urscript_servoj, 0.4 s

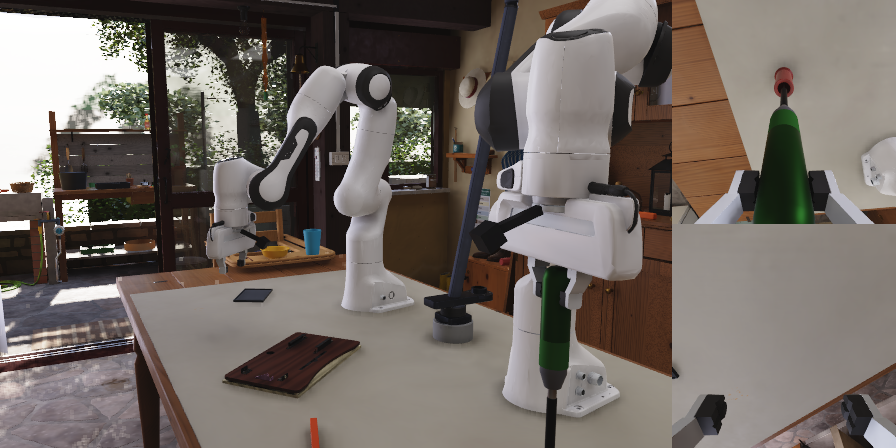R joints -52 -11 57 154 17 34 35, 470 -343 170, 1 0 -100, 71 71 0, 80. L joints -1 -24 -43 139 -17 59 -40, 368 678 320, 2 -1 -100, -14 -99 0, 33. Camera 863 1145 487, -42 -90 -14, -90 43 -1
servoj([-0.9139, -0.1977, 1.0034, 2.6808, 0.3007, 0.5906, 0.6145]) # right
rq_move(1) # right
servoj([-0.0156, -0.4194, -0.7481, 2.4275, -0.3041, 1.0359, -0.7057]) # left
rq_move(151) # left

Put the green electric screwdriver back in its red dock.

servoj([0.0024, -0.3335, -0.8047, 2.5009, -0.2831, 0.8830, -0.7369]) # left
rq_move(255) # left
